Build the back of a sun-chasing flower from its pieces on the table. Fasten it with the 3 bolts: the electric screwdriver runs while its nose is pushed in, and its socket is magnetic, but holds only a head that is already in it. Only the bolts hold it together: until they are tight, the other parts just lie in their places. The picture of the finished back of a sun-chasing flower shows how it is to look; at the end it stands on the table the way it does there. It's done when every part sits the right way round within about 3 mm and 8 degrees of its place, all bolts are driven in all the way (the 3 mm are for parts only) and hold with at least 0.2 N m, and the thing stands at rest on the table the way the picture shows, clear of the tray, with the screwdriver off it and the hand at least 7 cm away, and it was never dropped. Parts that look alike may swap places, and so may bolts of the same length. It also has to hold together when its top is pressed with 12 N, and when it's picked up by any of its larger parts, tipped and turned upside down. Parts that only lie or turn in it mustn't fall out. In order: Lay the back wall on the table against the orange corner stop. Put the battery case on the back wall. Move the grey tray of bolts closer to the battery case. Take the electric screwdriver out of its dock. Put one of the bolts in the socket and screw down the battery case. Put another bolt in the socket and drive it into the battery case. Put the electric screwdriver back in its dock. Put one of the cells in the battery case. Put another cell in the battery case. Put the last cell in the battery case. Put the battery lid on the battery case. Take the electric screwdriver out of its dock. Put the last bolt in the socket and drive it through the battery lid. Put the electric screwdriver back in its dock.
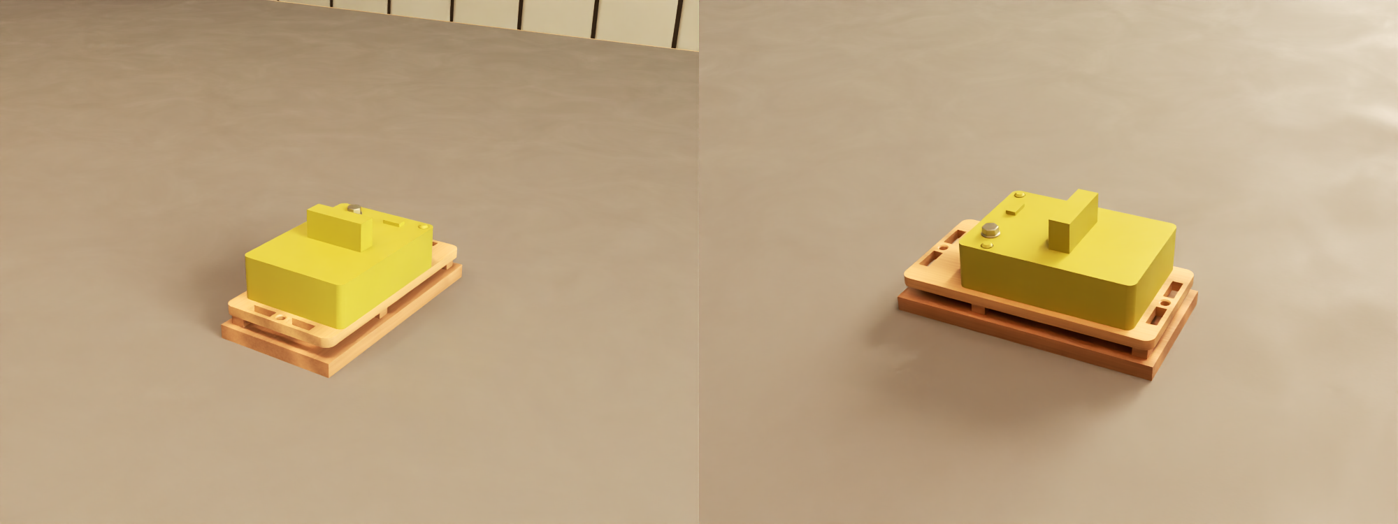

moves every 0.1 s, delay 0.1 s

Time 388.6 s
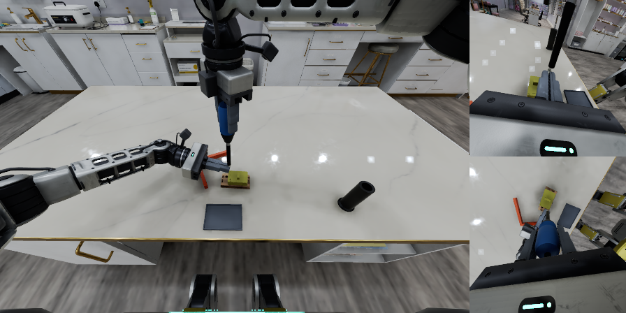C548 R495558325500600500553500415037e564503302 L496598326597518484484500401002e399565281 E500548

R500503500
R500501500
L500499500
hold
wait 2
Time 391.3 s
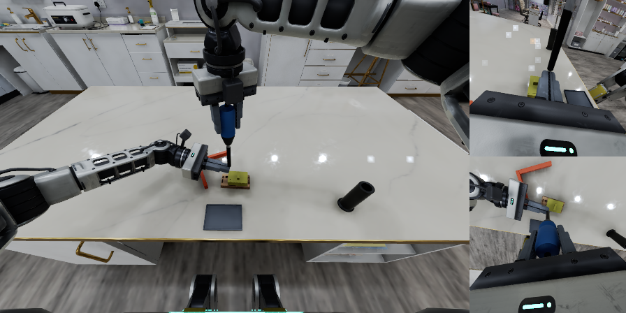C548 R495559325500600500592500539037e564510304 L496599326597518484484500401002e399565281 E500548

R500500500500506500500
R500500500
hold
hold
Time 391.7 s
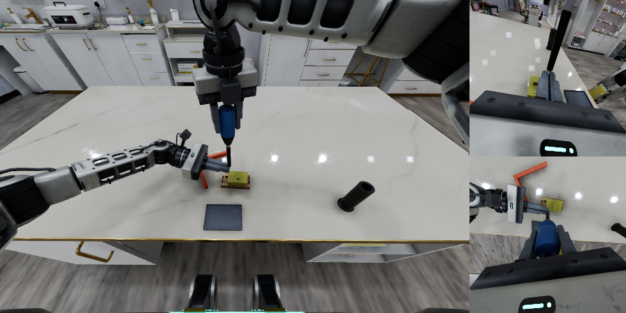C548 R495559326501600501595499531037e564510304 L496599326597518484484500401002e399565281 E500548

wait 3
R500500500500502501500
R500500499500510501500
R499500499500519500500
R499500500499524500500
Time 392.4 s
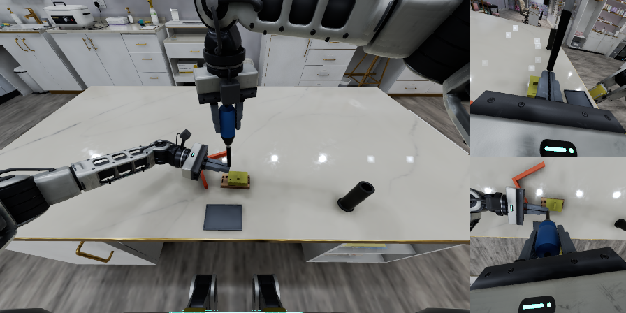C548 R495559325500600501598500521037e564510304 L496599326597518484484500401002e399565281 E500548

R499500500499525500500
R500500500500524501500
R500500499500524501500
R501500500500524501500
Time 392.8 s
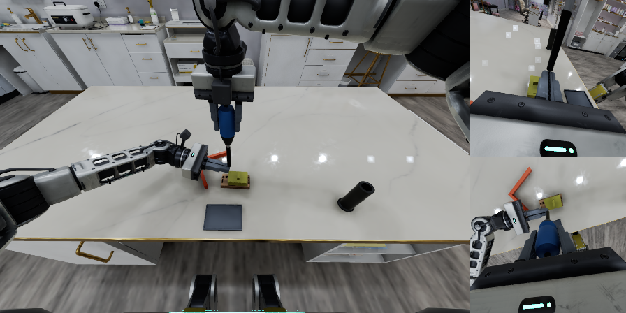C548 R495559326500600500599500485037e564508304 L496599326597518484484500401002e399565281 E500548

R501500499500524500500e501494497
R500500499500525500500
R499500499500525500500
R499499499499524500500
